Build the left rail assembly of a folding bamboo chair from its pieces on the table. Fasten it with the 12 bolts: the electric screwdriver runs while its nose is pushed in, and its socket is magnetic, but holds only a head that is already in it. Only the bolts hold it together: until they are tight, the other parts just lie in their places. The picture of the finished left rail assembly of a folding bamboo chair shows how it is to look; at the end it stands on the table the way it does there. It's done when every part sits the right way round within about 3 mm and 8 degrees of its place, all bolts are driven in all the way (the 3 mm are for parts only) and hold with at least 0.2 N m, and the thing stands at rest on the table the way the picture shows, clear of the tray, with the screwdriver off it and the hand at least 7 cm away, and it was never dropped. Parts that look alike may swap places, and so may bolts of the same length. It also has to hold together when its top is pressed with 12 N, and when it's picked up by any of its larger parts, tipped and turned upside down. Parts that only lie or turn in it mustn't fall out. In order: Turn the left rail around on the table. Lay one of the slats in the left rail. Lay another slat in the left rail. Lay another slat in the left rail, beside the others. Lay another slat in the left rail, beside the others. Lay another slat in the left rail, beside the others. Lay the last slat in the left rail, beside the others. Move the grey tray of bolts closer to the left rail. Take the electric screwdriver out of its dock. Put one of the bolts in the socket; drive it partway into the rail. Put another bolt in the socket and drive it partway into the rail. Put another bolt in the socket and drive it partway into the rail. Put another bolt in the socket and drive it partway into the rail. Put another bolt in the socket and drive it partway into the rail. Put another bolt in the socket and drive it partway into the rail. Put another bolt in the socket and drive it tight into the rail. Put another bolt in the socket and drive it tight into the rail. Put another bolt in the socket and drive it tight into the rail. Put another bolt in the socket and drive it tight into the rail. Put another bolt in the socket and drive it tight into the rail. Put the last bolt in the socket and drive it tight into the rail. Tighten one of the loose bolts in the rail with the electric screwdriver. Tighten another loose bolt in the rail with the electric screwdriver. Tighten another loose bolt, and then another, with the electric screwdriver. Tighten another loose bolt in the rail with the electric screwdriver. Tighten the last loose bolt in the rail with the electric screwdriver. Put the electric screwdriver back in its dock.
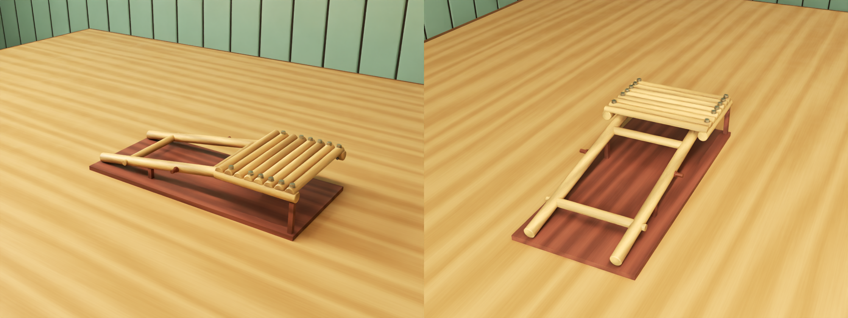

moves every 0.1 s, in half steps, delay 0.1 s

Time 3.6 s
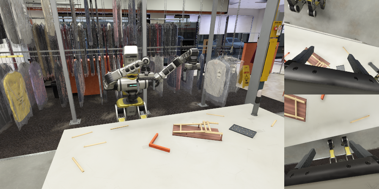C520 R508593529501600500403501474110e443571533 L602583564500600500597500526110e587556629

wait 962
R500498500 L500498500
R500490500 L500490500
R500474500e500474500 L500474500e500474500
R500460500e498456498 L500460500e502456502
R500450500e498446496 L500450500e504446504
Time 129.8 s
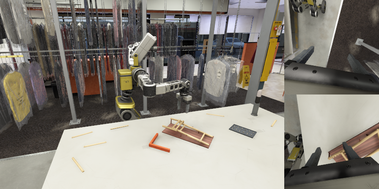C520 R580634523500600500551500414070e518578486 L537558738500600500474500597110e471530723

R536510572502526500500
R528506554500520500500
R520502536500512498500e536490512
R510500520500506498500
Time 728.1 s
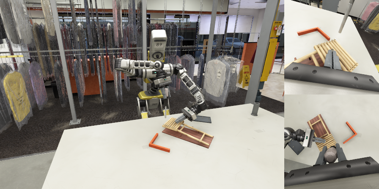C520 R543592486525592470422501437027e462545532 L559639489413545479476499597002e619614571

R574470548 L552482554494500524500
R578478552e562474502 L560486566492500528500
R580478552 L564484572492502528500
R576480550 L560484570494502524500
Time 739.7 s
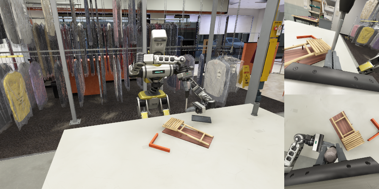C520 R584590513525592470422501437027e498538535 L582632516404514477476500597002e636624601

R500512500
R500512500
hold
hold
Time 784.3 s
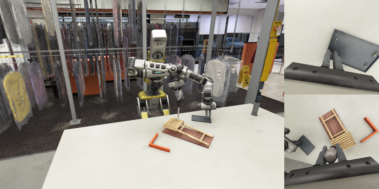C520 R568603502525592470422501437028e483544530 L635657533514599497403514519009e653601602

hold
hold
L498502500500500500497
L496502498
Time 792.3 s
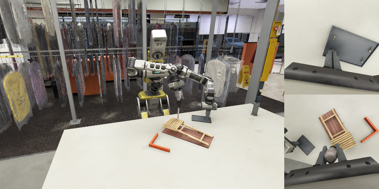C520 R568604502525592470422500437028e483545530 L633658535500600500402500519002e654601604

R500502500
hold
R500502498
hold
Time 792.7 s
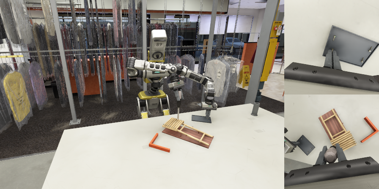C520 R567604502525592470422500437028e483545530 L633658535500600500402500519002e654601604

hold
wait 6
L502502500
L500494500500504502500
R500504498 L498484498498508506500
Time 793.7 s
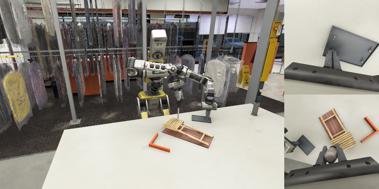C520 R567604502525592470422501437028e483545530 L633658535500600500402500519002e654601604

R500506498 L488470490494512514500
R500508500 L476464482492520522500
R500508500 L456466468488528530500
R500508500 L436470454484532536500
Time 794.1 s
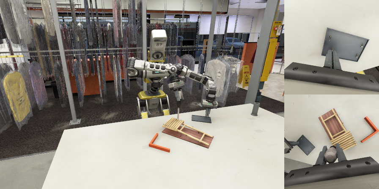C520 R567604502525592470422501437028e483545530 L629651532487599496406489532002e654600603

R500508500 L424476444480536540500
R500510498 L418478438474538542500
L414476436470536542500
L414476438468534540500
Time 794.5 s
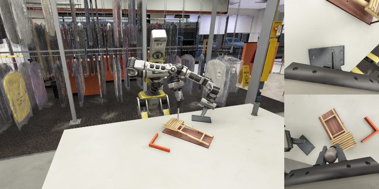C520 R567605502525592470422501437028e483545529 L612646519455588488426470560002e649604595

R500508500 L418476438466532538500
L418474438464530538500
L418474440460528538500
L418478444458524538500
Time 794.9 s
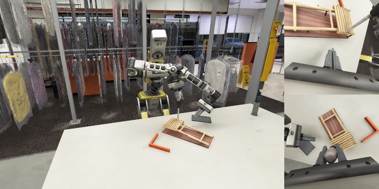C520 R567605502525592470422501437028e483545529 L596641507431570482449470581002e642609588

L418486452456522536500
L420494462456518534500
L432506474464514528500
R500508500 L448514482472510522500
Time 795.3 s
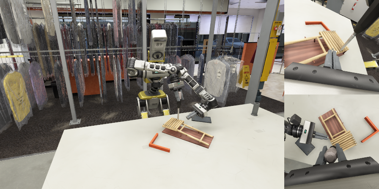C520 R567605502525592470422501437028e483545529 L578637496411541478471489595002e629617581

L466516490484504512500
R500508498 L482514496494502504500
R500508498 L494512498
L498512498500500500500
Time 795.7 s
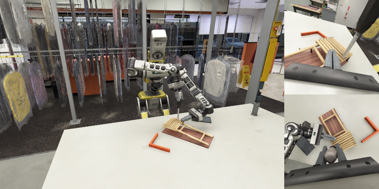C520 R567605502525592470422501437028e483545529 L569640494407528477476499597002e622620578

R500508500 L500510500
L500510500
hold
R500510498
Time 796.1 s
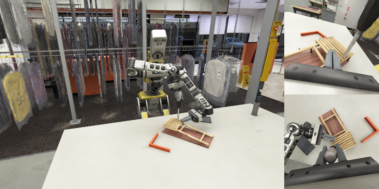C520 R567605502525592470422500437028e483545529 L569641493406527477476500597002e621620578

hold
R502508498
hold
hold
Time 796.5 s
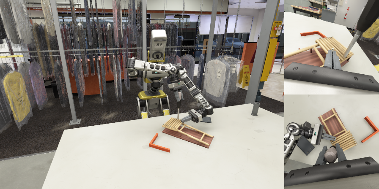C520 R568605502525592470422500437028e483545529 L569641493406527477476500597002e621620578

R500508498
hold
hold
hold
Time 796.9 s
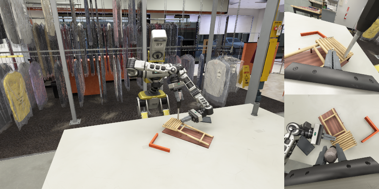C520 R567605502525592470422500437028e483545529 L569641493406527477476500597002e621620578

hold
R500508498
hold
hold
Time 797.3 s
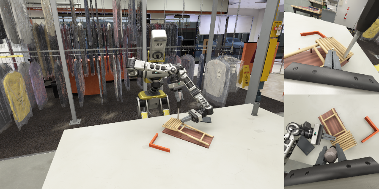C520 R567605502525592470422500437028e483545529 L569641493406527477476500597002e621620578

R502510498
hold
hold
hold
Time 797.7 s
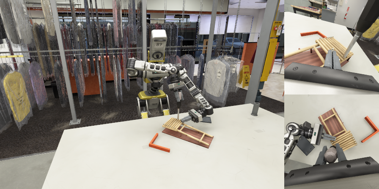C520 R568606502525592470422500437028e483546529 L569641493406527477476500597002e621620578

R500508498e502496502
hold
hold
hold
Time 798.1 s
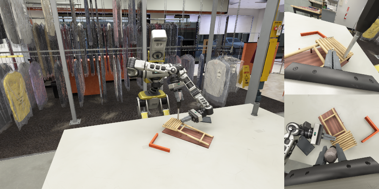C520 R568606502525592470422500437028e483545530 L569641493406527477476500597002e621621578

hold
hold
R500508498
hold
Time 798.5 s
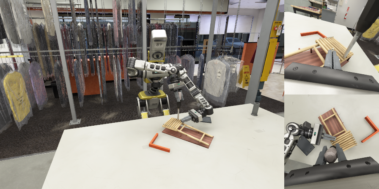C520 R568606502525592470422500437028e483545530 L569641493406527477476500597002e621621578

hold
hold
hold
hold
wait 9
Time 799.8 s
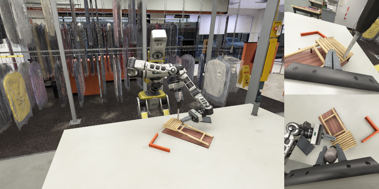C520 R567606502525592470422500437028e483545530 L569641493406527477476500597002e621621578

hold
R500506498
R500504500
R500498500
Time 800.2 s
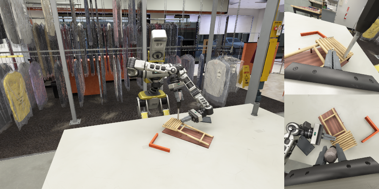C520 R567606502525592470422500437028e483545530 L569641493406527477476500597002e621621578

R500494500
R500484498
R500466498 L502508502
R504450502 L506502504
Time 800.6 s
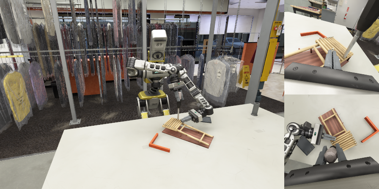C520 R567605502525592470422500437028e483544530 L569641493406527477477500597002e621621578

R508446506 L510494508500500498500
R520440514 L520484520500500502500
R530436522e528468516 L530478532498500508500
R542448528 L536478552498500512500
